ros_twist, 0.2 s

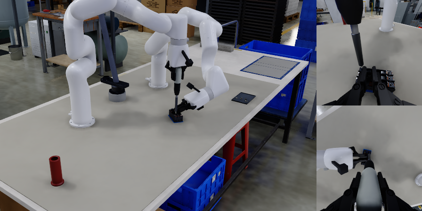R 429 -40 254, 2 -1 -100, -42 -91 0, 36. L 432 3 64, -47 -82 -33, -86 50 0, 13. Camera 1234 -1352 788, -52 75 -41, 82 58 2

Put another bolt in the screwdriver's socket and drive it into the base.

right_twist: {linear: {x: -0.004, y: 0.002, z: -0.021}, angular: {x: 0.00, y: 0.00, z: 0.00}}
right_gripper: {position: 0.000}
left_twist: {linear: {x: 0.000, y: 0.000, z: 0.000}, angular: {x: 0.00, y: 0.00, z: 0.00}}
left_gripper: {position: 0.013}
